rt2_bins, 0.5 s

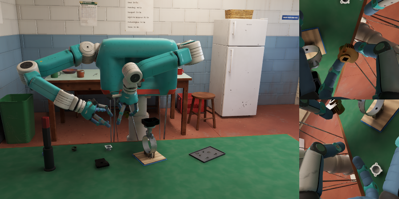R 351 -153 172, -18 86 -48, 4 -48 -88, 22, tips 0 -18 123, 96 0 109, 0 17 123, -96 0 109. L 364 -70 204, -39 -12 -91, -35 -90 27, 26, tips 0 20 123, 82 0 118, 0 -20 123, -89 0 115. Base. Camera 1522 -62 587, -96 8 -27, 8 100 1

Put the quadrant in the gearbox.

0 133 123 138 74 98 173 211 128 128 128 128 128 128 128 128 128 128 128 128 133 140 156 127 117 57 232 128 128 128 128 128 128 128 128 128 128 128 128 128 128 128
